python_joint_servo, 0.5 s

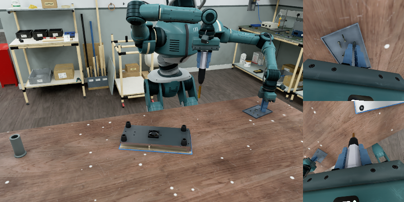R joints 124 20 -104 93 -59 87 88, 429 -45 330, 0 0 -100, -35 -94 0, 29. L joints 76 71 -101 100 -99 67 101, 410 392 20, 0 0 -100, 94 -34 0, 8. Torso joints 365. Base. Camera 1293 -551 656, -85 26 -47, 29 96 1
right.servo_j([2.162, 0.349, -1.821, 1.622, -1.026, 1.522, 1.544])
right.gripper.move(0.029)
left.servo_j([1.321, 1.248, -1.757, 1.746, -1.732, 1.167, 1.766])
left.gripper.move(0.008)
torso.move(0.365)
base.move(0.000, 0.000, 0.000)

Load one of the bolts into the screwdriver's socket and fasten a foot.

right.servo_j([2.163, 0.348, -1.820, 1.620, -1.024, 1.524, 1.543])
right.gripper.move(0.000)
left.servo_j([1.308, 1.241, -1.760, 1.735, -1.738, 1.151, 1.769])
left.gripper.move(0.009)
